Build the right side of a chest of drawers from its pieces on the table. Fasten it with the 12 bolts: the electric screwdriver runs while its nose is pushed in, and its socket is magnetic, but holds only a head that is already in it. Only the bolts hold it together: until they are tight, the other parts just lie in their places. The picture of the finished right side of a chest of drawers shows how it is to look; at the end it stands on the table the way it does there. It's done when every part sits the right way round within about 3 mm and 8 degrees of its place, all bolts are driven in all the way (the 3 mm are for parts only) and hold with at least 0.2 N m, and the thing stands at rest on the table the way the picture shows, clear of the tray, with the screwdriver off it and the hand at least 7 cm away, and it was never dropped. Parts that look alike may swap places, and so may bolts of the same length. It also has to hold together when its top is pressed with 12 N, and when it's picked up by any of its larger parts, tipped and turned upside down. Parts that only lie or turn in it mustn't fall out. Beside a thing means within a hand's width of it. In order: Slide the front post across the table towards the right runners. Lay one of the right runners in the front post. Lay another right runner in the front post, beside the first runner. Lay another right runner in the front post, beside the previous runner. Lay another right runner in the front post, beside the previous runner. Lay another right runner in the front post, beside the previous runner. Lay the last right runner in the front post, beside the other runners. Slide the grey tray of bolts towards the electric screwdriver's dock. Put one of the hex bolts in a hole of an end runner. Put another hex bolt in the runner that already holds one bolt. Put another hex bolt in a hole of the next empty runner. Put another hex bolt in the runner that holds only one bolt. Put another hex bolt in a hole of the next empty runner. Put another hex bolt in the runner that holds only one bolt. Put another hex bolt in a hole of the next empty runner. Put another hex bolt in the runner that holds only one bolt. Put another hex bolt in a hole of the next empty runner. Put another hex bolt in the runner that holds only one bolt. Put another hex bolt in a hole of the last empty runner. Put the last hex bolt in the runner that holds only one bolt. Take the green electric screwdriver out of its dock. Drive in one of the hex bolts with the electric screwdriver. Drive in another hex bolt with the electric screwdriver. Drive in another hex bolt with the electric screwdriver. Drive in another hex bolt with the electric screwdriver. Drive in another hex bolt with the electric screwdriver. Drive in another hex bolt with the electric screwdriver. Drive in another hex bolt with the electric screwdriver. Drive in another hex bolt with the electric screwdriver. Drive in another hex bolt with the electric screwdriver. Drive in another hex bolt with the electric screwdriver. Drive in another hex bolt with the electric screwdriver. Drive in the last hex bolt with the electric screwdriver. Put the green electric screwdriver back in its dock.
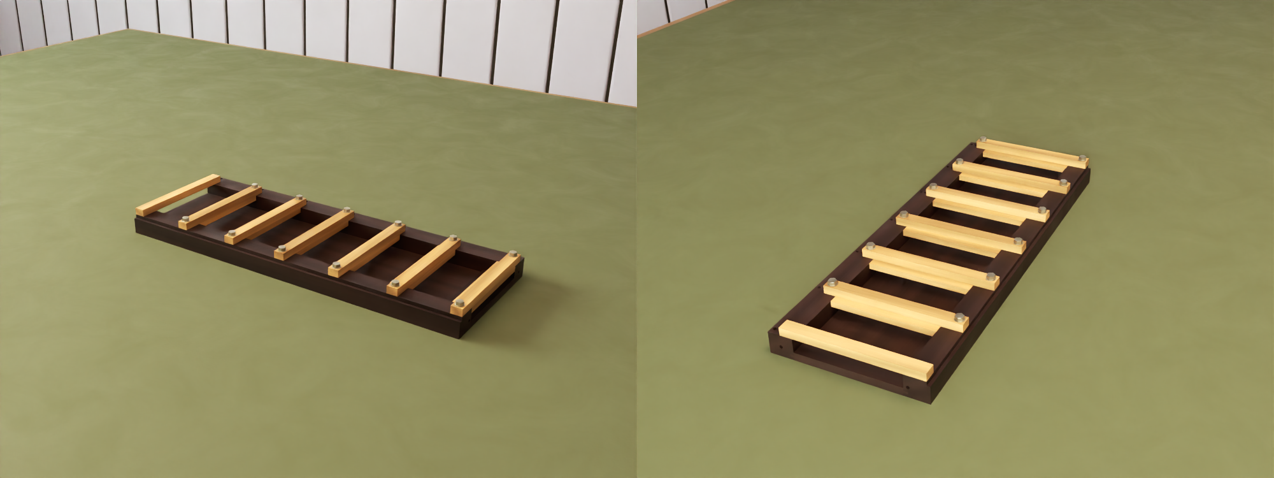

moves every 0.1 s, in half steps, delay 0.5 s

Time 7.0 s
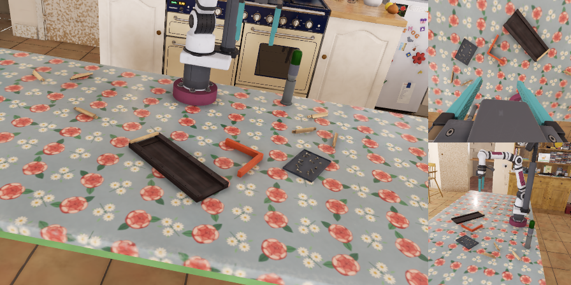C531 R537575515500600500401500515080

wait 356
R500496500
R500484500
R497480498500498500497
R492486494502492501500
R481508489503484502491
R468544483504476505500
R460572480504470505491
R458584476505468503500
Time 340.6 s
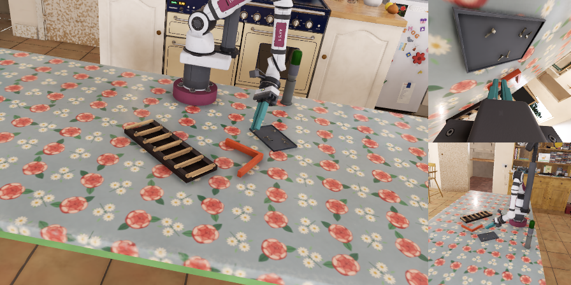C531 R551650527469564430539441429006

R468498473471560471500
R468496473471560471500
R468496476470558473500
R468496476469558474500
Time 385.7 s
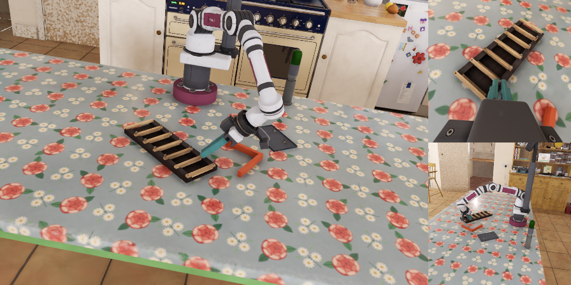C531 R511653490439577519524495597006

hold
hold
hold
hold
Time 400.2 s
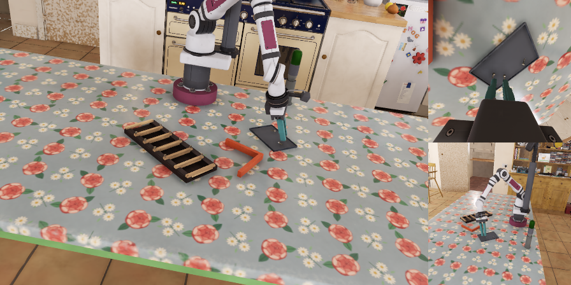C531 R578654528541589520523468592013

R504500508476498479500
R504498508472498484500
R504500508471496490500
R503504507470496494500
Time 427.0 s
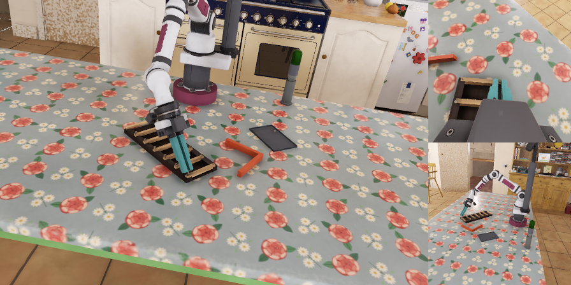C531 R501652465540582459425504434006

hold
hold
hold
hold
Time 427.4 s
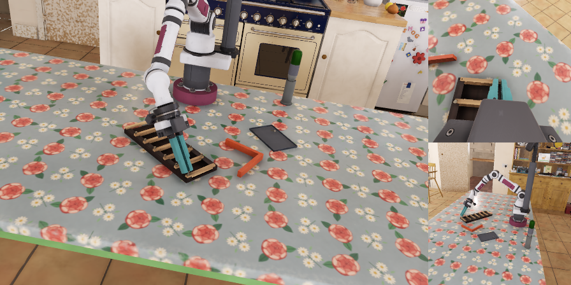C531 R501652465540582459425503434006

R499506502
hold
hold
R498504503
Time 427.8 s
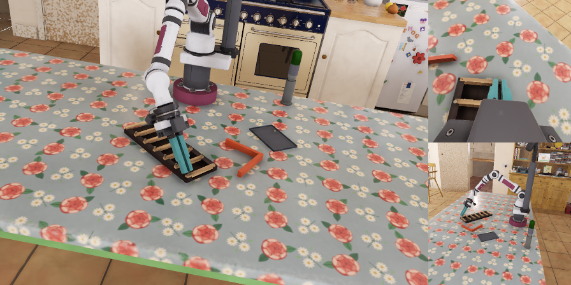C531 R501652465540582459425504434006

hold
R499502502
R501500503
R499498502
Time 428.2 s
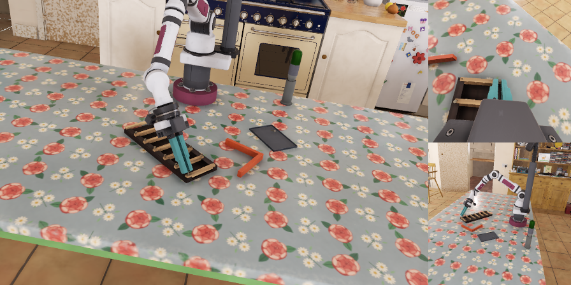C531 R501652465540582459425504434006

R499498502
hold
hold
R501502498
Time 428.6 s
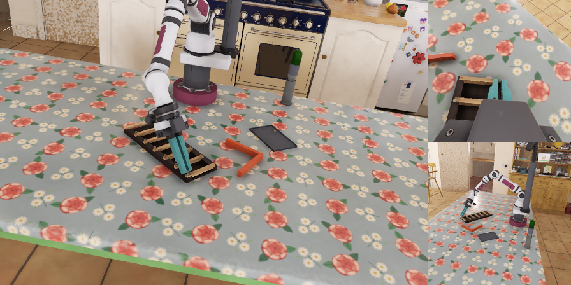C531 R501653465540582459425503434006

hold
hold
hold
hold
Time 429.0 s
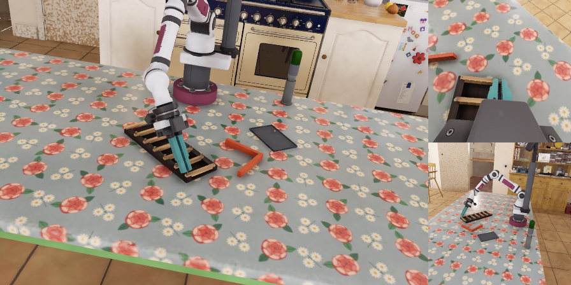C531 R501652465539582459425503434006

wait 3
R500502500
R500504500
R500504500
R500504500
R500504500
R500504500
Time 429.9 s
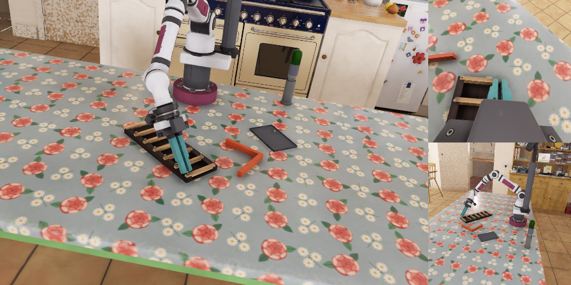C531 R501653465539582459425503434006

hold
hold
hold
hold
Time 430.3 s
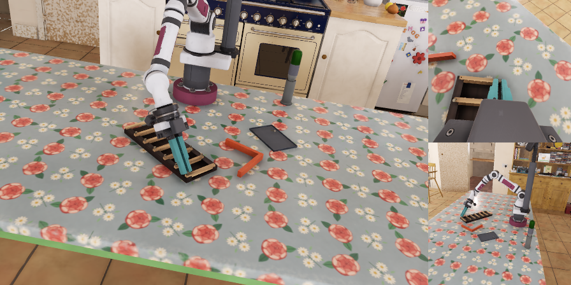C531 R501654465539582459425504434006

hold
hold
R500502500500500500506
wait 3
R500498500
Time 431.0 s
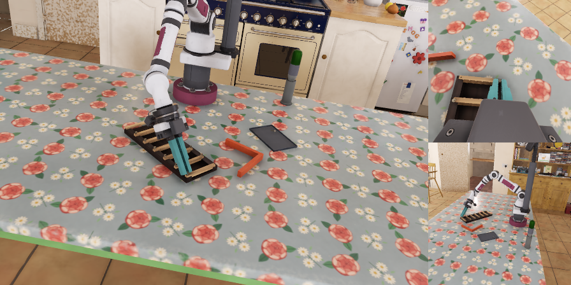C531 R501654465540582459425503434006

R500494500
R500486500
R500474500
R503468502502504497500
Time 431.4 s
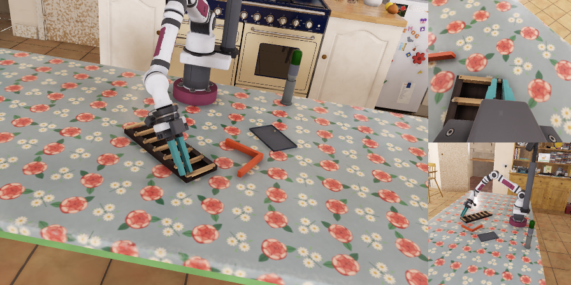C531 R501654465540582459425503434012

R515468510508512491500
R531474521514522483503
R547484534522536471500
R557496544529544464497
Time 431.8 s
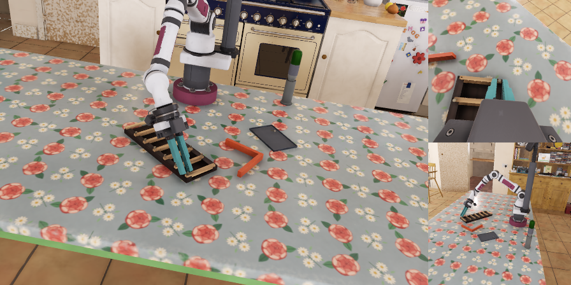C531 R501652465540582459425503434012

R564504548532546464500
R567508550535548463500
R563506553536548464500
R561504556538548465500
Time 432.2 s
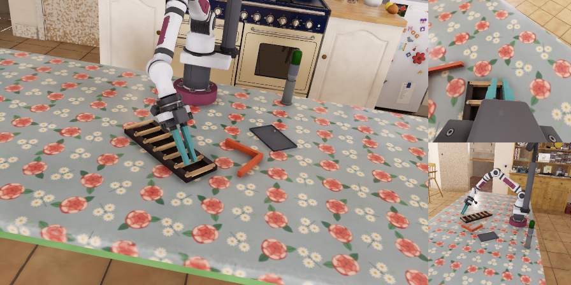C531 R505645469542581460418516445015

R563504557540548467500
R562506559540548469500
R562506562540548469500
R564506565542548470503
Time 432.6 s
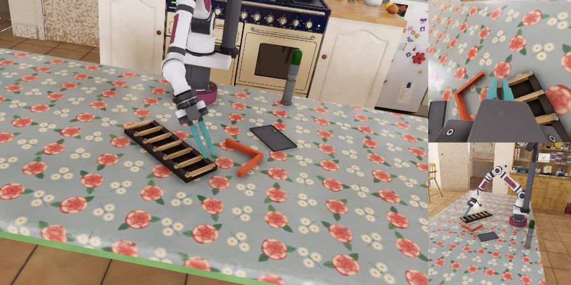C531 R519646480549578463413548485010

R565506568542548473500
R564508570543548476500
R563508572545548477496
R560508575543548479500
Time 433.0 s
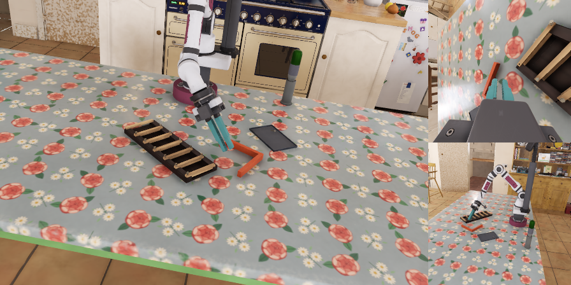C531 R532647493554577465430564532010

R560506575544546482500
R559508577543546483500
R556508577542546485500
R555506579541544486500
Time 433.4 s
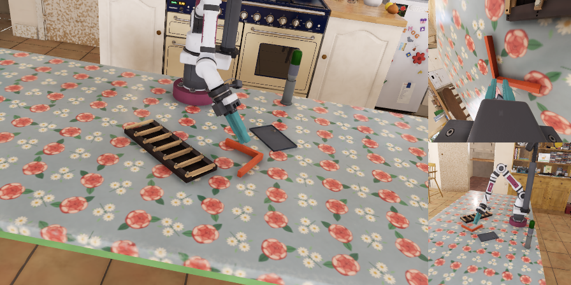C531 R546649508556577469462557573013

R553506579537542489500
R546508578533538491500
R535514562527530492500
R524518543519520494500
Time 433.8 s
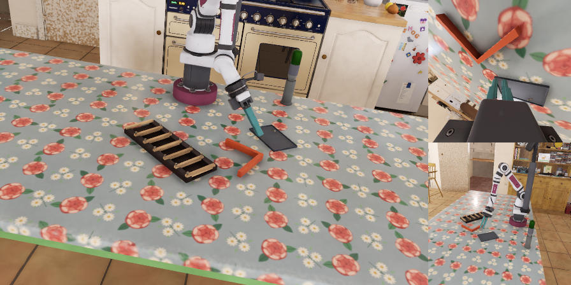C531 R559650525555579473500532595008

R513518523509510497500
R506516509
R502508501503500499500
hold
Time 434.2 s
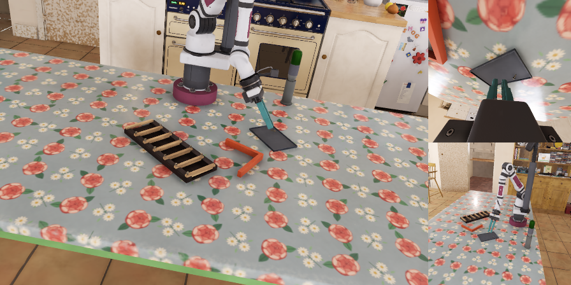C531 R570652541553582477531507595008

R500500500500500500500
hold
hold
hold
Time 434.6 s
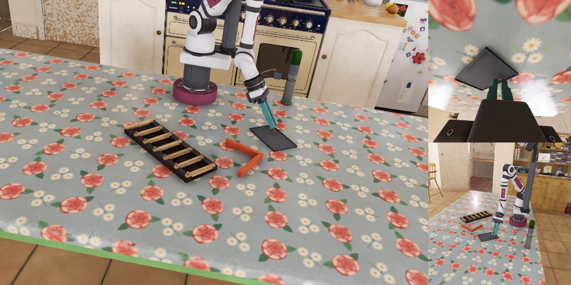C531 R573655546553582478538500592008

hold
hold
hold
hold
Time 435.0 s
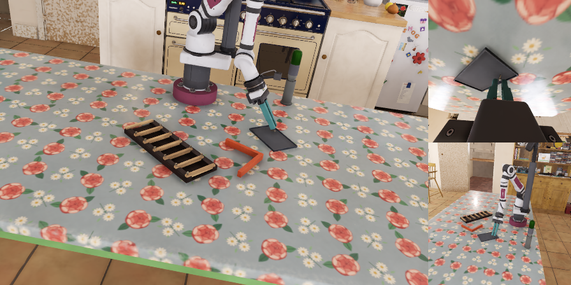C531 R572655546553582479538499592008

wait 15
R500504500
R502510501499498497500
R502512501
R500512500
hold
R500504500500500500497
R500502500
hold
hold
